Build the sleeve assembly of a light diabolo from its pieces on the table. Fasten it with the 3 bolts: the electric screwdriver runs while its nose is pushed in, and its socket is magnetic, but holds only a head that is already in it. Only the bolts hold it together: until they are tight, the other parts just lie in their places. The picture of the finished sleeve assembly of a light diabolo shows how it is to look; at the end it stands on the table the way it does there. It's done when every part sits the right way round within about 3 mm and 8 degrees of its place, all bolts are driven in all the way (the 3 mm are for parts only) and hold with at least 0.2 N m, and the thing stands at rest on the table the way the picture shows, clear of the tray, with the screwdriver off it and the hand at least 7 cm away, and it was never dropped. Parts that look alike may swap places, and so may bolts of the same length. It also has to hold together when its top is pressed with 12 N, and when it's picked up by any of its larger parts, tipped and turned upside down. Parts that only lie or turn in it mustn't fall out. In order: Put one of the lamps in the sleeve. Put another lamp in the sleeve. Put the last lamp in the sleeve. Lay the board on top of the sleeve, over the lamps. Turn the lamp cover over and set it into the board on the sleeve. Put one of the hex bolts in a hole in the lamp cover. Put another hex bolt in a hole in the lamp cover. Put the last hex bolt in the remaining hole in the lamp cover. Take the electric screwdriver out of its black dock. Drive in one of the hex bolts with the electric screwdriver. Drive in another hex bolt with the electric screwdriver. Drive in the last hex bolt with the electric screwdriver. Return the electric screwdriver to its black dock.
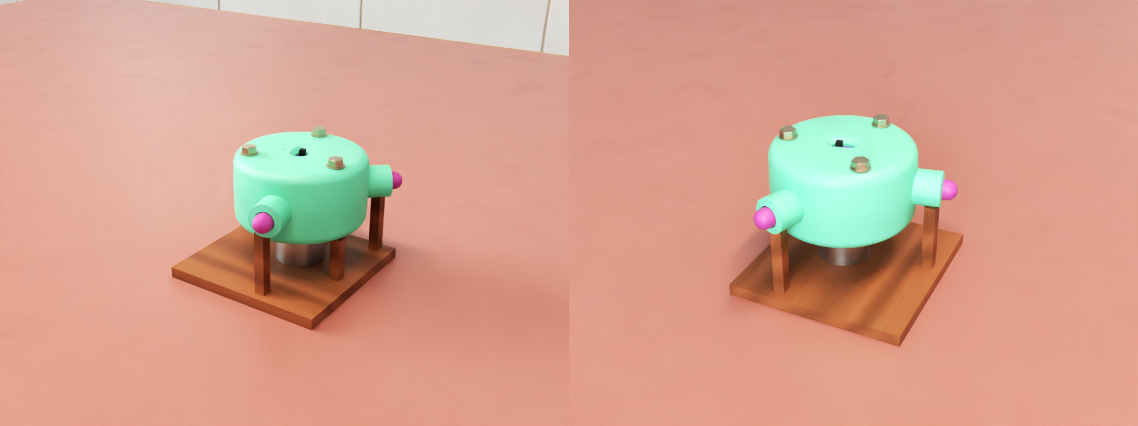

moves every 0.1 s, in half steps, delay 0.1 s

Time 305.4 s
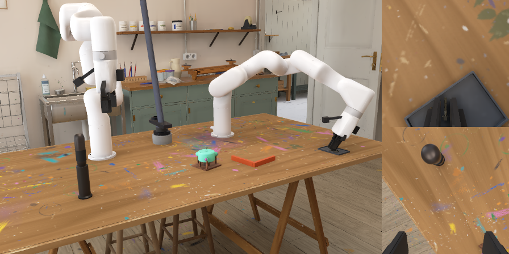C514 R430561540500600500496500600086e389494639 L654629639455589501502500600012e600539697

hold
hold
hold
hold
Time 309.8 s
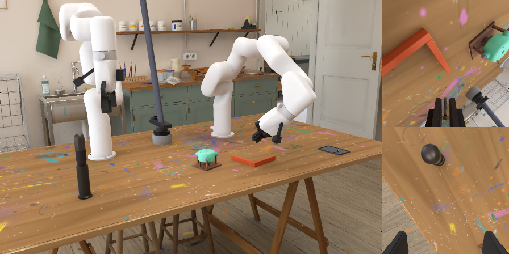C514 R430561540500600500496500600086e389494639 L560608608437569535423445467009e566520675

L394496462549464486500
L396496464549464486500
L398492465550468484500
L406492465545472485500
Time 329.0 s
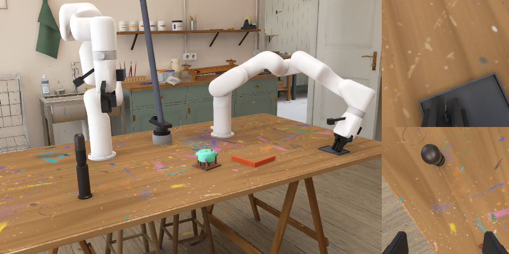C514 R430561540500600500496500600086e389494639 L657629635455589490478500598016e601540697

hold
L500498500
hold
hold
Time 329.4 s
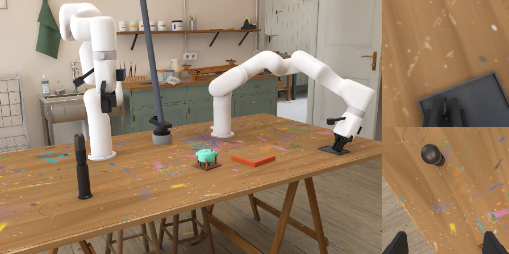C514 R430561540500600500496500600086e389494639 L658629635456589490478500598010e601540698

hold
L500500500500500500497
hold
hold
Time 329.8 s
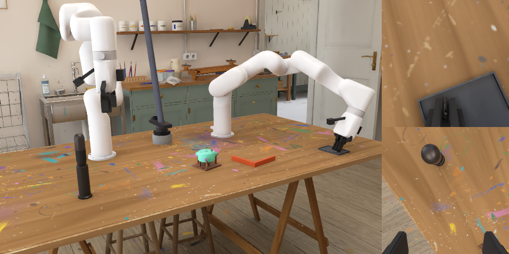C514 R430561540500600500496500600086e389494639 L658629635456589490478500598009e601540698

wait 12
L500494500
L498478499
L498456499
L496438499
L484434498501498496500
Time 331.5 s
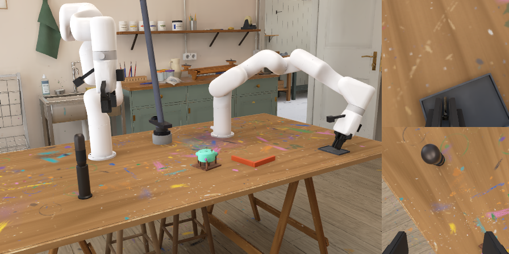C514 R430561540500600500496500600086e389494639 L657625635456589490478500598009e600538698

L457440489504498491500
L431454478508498484500
L408476472510500478500
L397490473511498474500
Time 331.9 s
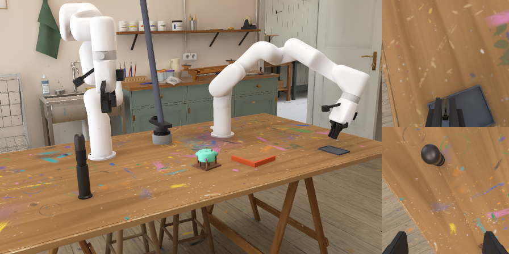C514 R430561540500600500496500600086e389494639 L650613633462592492477499597009e592524700

L391496474511498474500
L391498474511498474500
L395498476511496472500
L394494472511496472500
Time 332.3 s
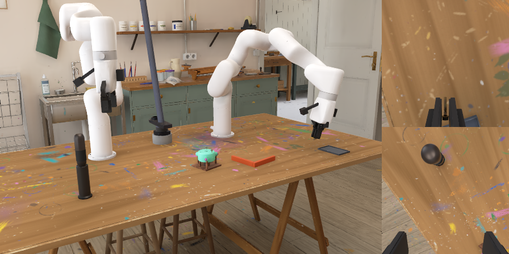C514 R430561540500600500496500600086e389494638 L629612628479598499475496597009e575509700

L396492473511498474500
L396492473511498474500
L393496474511498472500
L387498474511498472500
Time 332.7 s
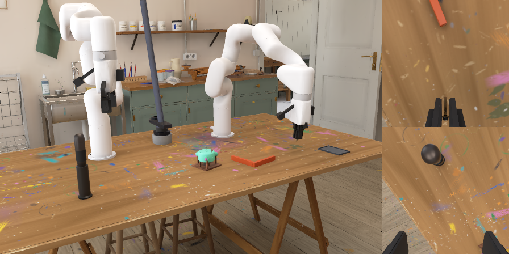C514 R430561540500600500496500600086e389494639 L608610623498600506471493596009e560501700

L395500476509496473500
L393496474509496473500
L397496475511498474500
L396494473511498474500
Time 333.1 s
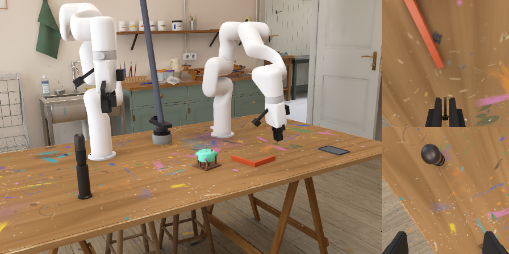C514 R430561540500600500496500600086e389494639 L585610618517598513467493594009e551499699

L396496471510498471500
L394496470510498471500
L394498472509498473500
L393496474509498473500
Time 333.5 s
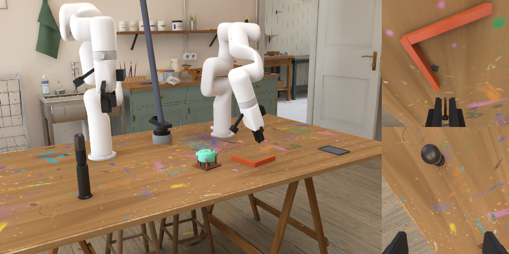C514 R430561540500600500496500600086e389494639 L564609612535592520465493593009e547501693

L392494472510498471500
L390494469510498471500
L390494469510498471500
L390496469510498471500
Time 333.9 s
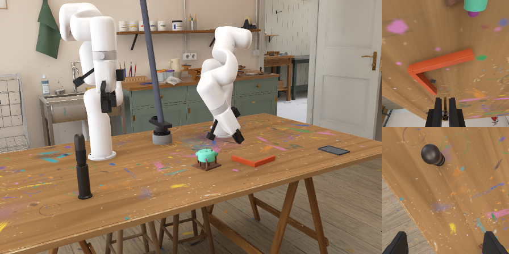C514 R430561540500600500496500600086e389494639 L543608607551582526462494592009e541507680

L388496471510498471500
L390496471510498471500
L394496472510498471500
L401500474507498473500
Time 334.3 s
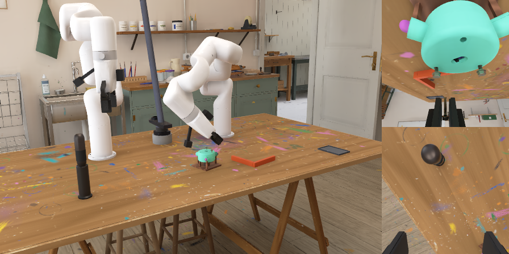C514 R430561540500600500496500600086e389494639 L518606600567567532459497591009e521527662

L418510481506500477500
L440520486505500481500
L467530493505500489500
L491528496
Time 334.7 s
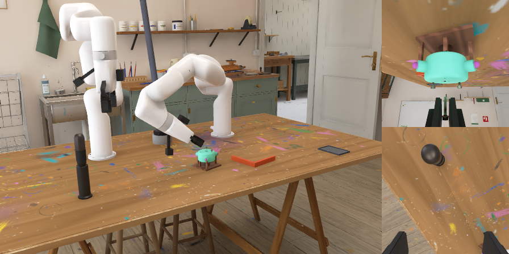C514 R430561540500600500496500600086e389494639 L501609596575556535458500591009e505548659

L503514497
hold
hold
L502500499
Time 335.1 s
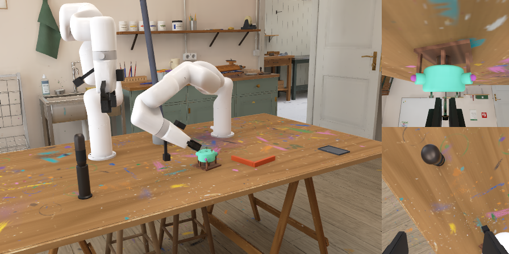C514 R430561540500600500496500600086e389494639 L501612596576555535458499591009e505550658

hold
hold
hold
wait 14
L501504498500498500500
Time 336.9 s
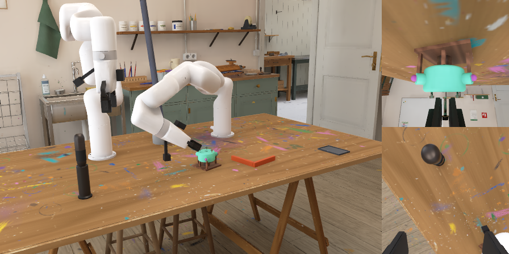C514 R430561540500600500496500600086e389494639 L501612596576555535458499591009e505550658

L503506497
L502506499
hold
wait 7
L500500500500498500500
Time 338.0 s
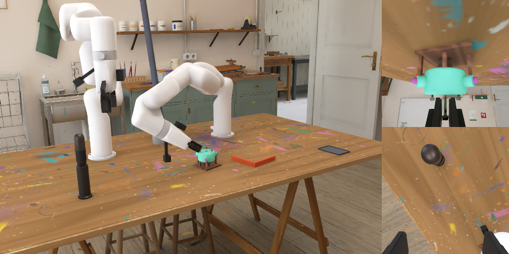C514 R430561540500600500496500600086e389494639 L502613596576555536458499591009e504551658

hold
L502502501
L500504500
L500504500
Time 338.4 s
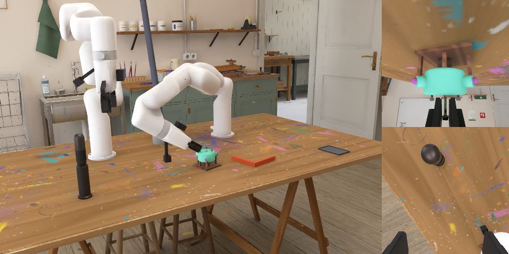C514 R430561540500600500496500600086e389494639 L502613596575555536457499590009e504552658

L500504500
hold
L500502500
L500504500
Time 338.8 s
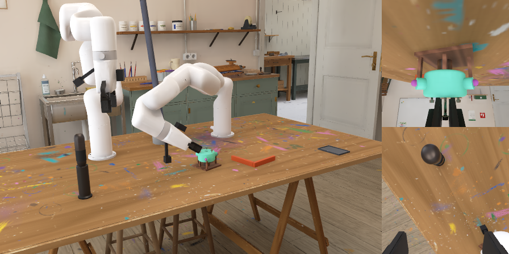C514 R430561540500600500496500600086e389494639 L502613596575555536457499590009e504552658

L500506500
L500506500
L500508500
L498506499
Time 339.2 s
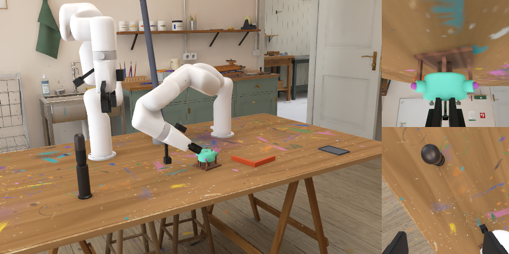C514 R430561540500600500496500600086e389494639 L502615596575555536457499590009e504552658

hold
L500500500500500500506
L500500500
hold
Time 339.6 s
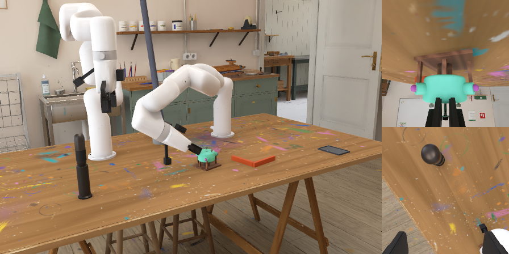C514 R430561540500600500496500600086e389494639 L501615596575555536457499590009e504553658

hold
hold
hold
hold
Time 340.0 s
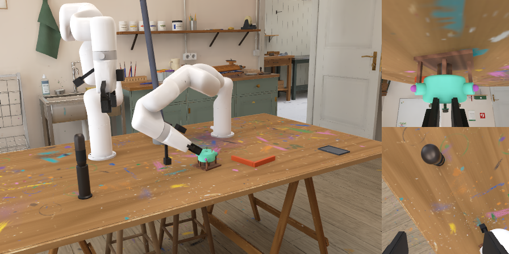C514 R430561540500600500496500600086e389494639 L501615596575555536457499590015e504553658

hold
hold
hold
hold
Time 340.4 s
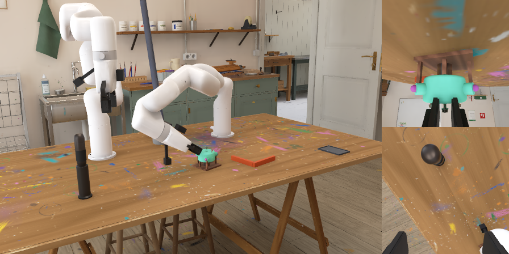C514 R430561540500600500496500600086e389494639 L501615596575555536457499590015e504553658

hold
hold
hold
hold
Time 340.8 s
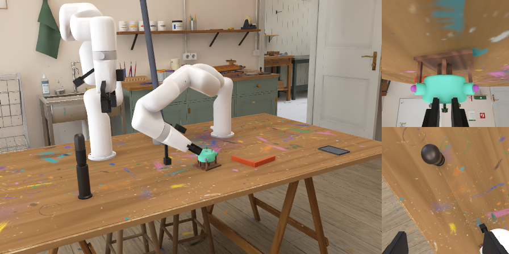C514 R430561540500600500496500600086e389494639 L501615596575555536457499590015e504553658

hold
hold
hold
hold
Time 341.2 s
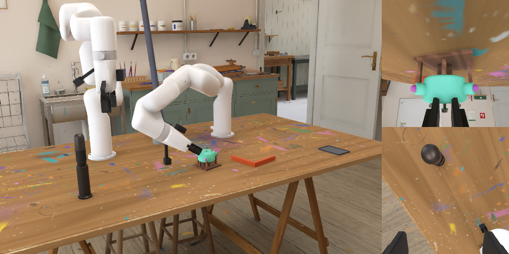C514 R430561540500600500496500600086e389494639 L501615596575555536457499590015e504553658

hold
hold
hold
hold
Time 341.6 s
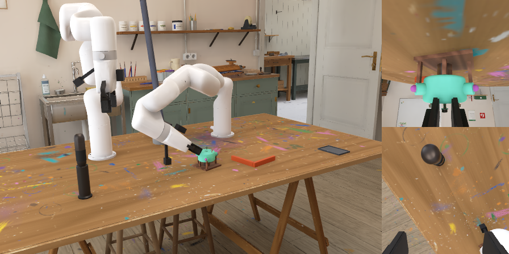C514 R430561540500600500496500600086e389494639 L501615596575555536457499590015e504553658

hold
hold
hold
hold
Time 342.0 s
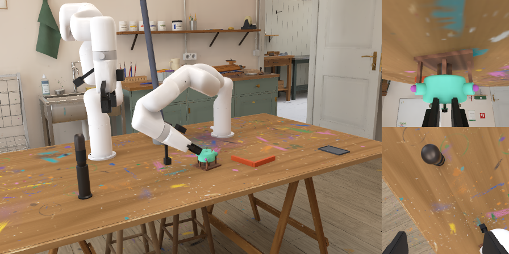C514 R430561540500600500496500600086e389494639 L501615596575555536457499590015e504553658

hold
hold
hold
hold
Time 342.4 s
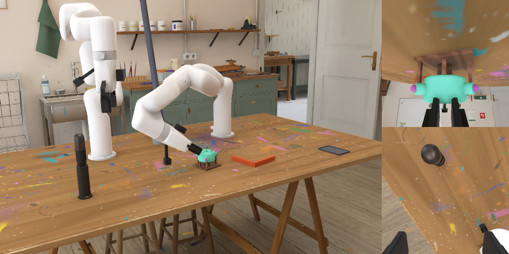C514 R430561540500600500496500600086e389494639 L501615596575555536457499590015e504553658

hold
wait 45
R496502499500504500476 L500494500500502500540
R485504496500510500500 L499476504501504502540
R467510491500522500500 L496464507500512508540
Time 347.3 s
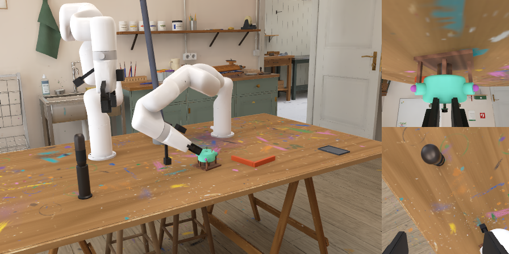C514 R430561540500600500498500600084e389494639 L501615596576555536458499591015e505551658

R446518486500534500500 L495470513499528518540
R430526484500546500500 L492488523500542523540
R418528481500554500500 L491498527500550525540
R422530484500552500500 L490500529498552522540
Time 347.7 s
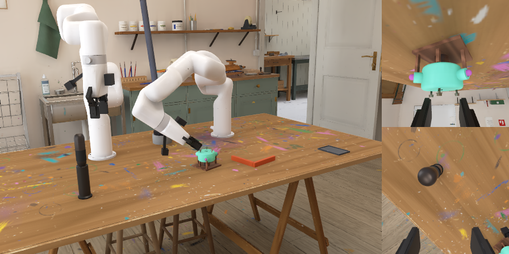C514 R420565537500600501520500598062e388494639 L501610598575562523474495597039e512533662

R432538484500544500500 L493502527497554518540e554412555
R456538488500530500500 L491504527496554514532
R475538491500516500500 L493506527496556507500
R488528497498506499500 L491506527495556503500
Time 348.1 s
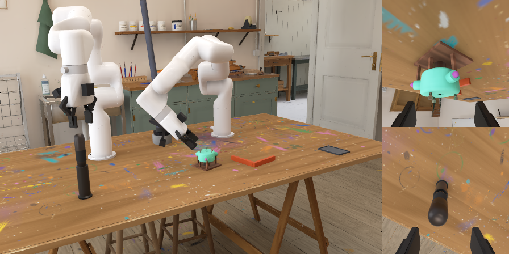C514 R407572534500600501549499587062e388494638 L499610604570571494512496599075e522515673

R498518499 L496510524494556498500
L507516514495548497500
L516528502495534497500
L525536490497520497500
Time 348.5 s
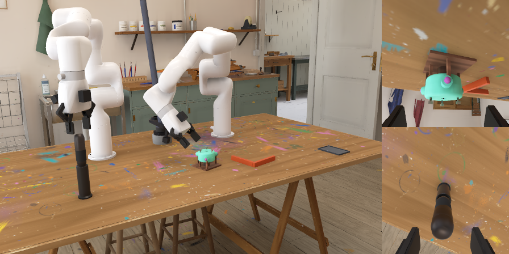C514 R405576534501600500551499586062e389494638 L499613608562570464551499586089e526505684

L529536485
L522524485
L510512492
hold
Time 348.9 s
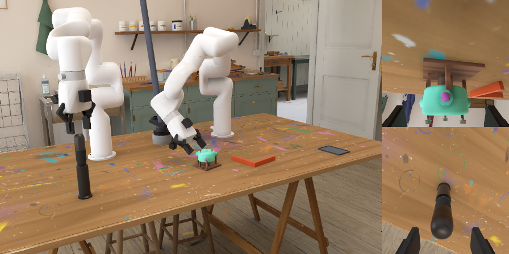C514 R405576534500600500551500586062e389494638 L503619606560569460556499583089e527506682

hold
L500500500
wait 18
R500506500 L503506497
R499520498 L512516493
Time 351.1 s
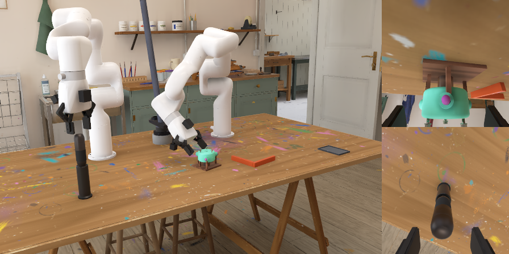C514 R405576534500600500551500586062e389494638 L503619605560569460556500583089e527507682

R499536496 L520526489
R499546496 L522528487
R501548498499500502500 L520524489499502502500
R498550499 L518518488
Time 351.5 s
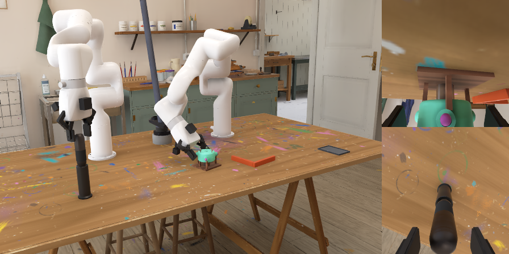C514 R405583533500600501551499586062e390494636 L507624603560569460556500583089e528509679

R498546499 L512514493
R498540499
R498528499 L501500498
hold
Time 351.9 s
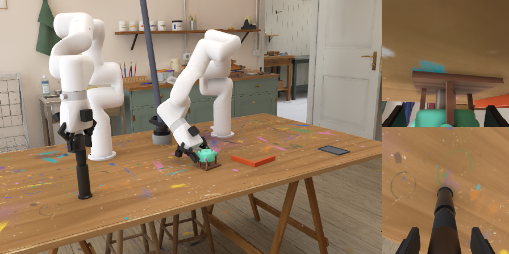C514 R405592533499600501551500586062e392494633 L509626602559569459557500582089e529509678

hold
R502500501
R502500501500500500460 L500500500500500500471
R502500501500500500460
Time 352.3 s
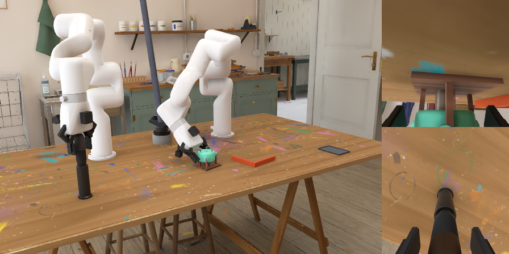C514 R405593533500600500551500586062e392494632 L509626602559569459557500582089e529509678

R501500498500500500460
hold
R500500500500500500460
R500500500500500500460
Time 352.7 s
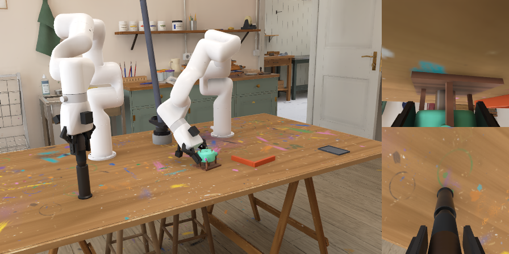C514 R405593533499600500551500586035e392494632 L509626602559569459557500582070e529509678

R500500500500500500465
hold
hold
hold
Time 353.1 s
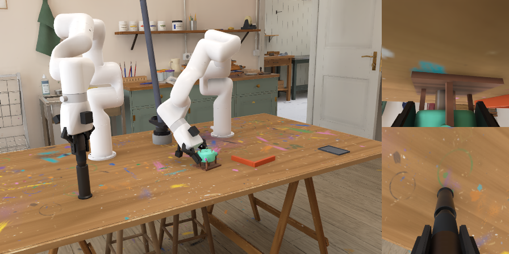C514 R405593533499600500551500586034e392494632 L509626602559569459557500582070e529509678

hold
hold
hold
hold
hold
hold
hold
L500504500
hold
hold
hold
hold
hold
L500506500
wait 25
R500490500
R498472499
R496446499
R499422498
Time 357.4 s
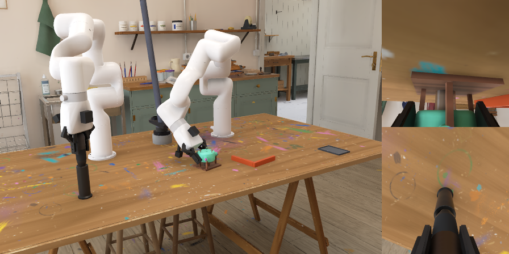C514 R405591533499600501551500586034e392494633 L509626601560569459556500583070e529510677

R501412498
R504412499
R502416499
R501416498
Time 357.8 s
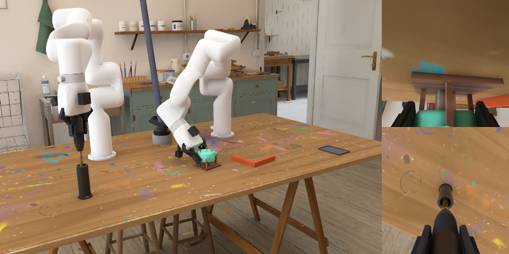C514 R405574533499600500551500586034e389494638 L509626601560569459556500583070e529510677

R497424497
R499438498
R500462500
R502482501
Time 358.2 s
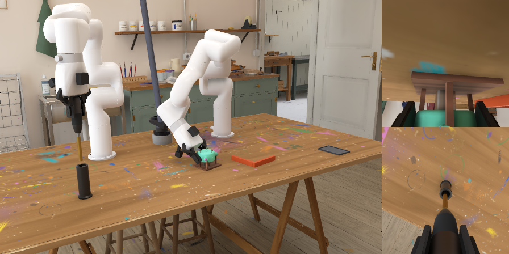C514 R405560533500600500551500586034e389494638 L509626601560569459556500583070e529510677

hold
R500498500
hold
hold
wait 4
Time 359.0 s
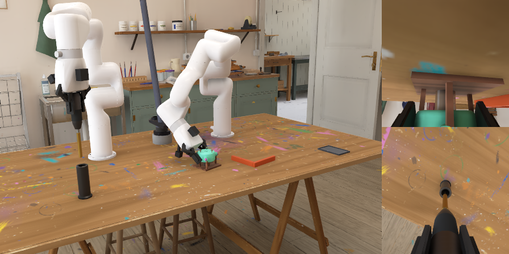C514 R405559533499600500551500586034e389494638 L509626601560569459556500583070e529510677

hold
hold
hold
hold
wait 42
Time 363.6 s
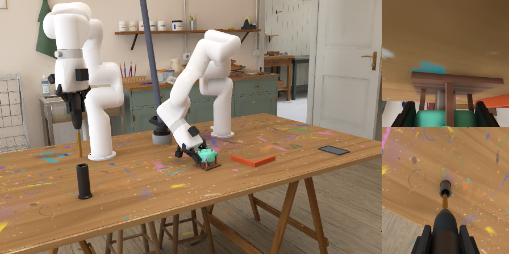C514 R405559533499600500551500586034e389494638 L509626601560569459556500583070e529510677

hold
hold
hold
hold
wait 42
